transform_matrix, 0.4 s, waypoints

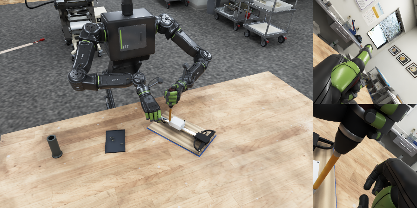R 578 -45 92, 29 5 -96, 95 5 29, 2, tips 18 34 106, 18 60 108, 7 44 74, -10 40 66, -21 39 59. L 560 -23 244, 0 -99 10, -100 -1 -9, 0, tips 66 -95 79, 21 -39 75, 5 -32 67, -11 -31 66, -29 -45 75. Base. Camera 1402 -387 907, -73 30 -62, 38 93 1
right matrix: -0.062 0.955 0.291 0.578 0.997 0.049 0.054 -0.045 0.037 0.293 -0.955 0.092; gripper: 0.002; thumb: 0.018 0.034 0.106; index: 0.018 0.060 0.108; middle: 0.007 0.044 0.074; ring: -0.010 0.040 0.066; little: -0.021 0.039 0.059
left matrix: -0.092 -0.996 -0.004 0.560 0.100 -0.006 -0.995 -0.023 0.991 -0.092 0.100 0.244; gripper: 0.000; thumb: 0.066 -0.095 0.079; index: 0.021 -0.039 0.075; middle: 0.005 -0.032 0.067; ring: -0.011 -0.031 0.066; little: -0.029 -0.045 0.075
base: 0.000 0.000 0.000

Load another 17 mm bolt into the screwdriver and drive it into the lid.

right matrix: -0.062 0.955 0.290 0.579 0.997 0.049 0.053 -0.045 0.037 0.293 -0.955 0.091; gripper: 0.001; thumb: 0.018 0.035 0.106; index: 0.018 0.059 0.108; middle: 0.006 0.043 0.074
left matrix: -0.089 -0.996 0.002 0.561 0.112 -0.012 -0.994 -0.022 0.990 -0.088 0.112 0.240; thumb: 0.064 -0.096 0.080; index: 0.022 -0.040 0.073; middle: 0.005 -0.034 0.062; ring: -0.011 -0.032 0.062; little: -0.029 -0.045 0.074
